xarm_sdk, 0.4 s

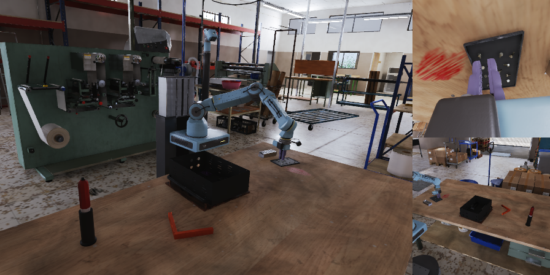R 661 113 44, -2 -2 -100, -95 31 1, 10. Base. Camera 1346 -1223 559, -67 69 -28, 71 71 4
arm.set_servo_cartesian([660.7, 113.4, 44.4, 179.6, -1.6, -107.9])
arm.set_gripper_position(118)
base.move(0.0, 0.0, 0.0)

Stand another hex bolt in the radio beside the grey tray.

arm.set_servo_cartesian([668.8, 106.3, 43.7, 179.7, 0.0, -107.8])
base.move(0.1, -0.2, 0.0)
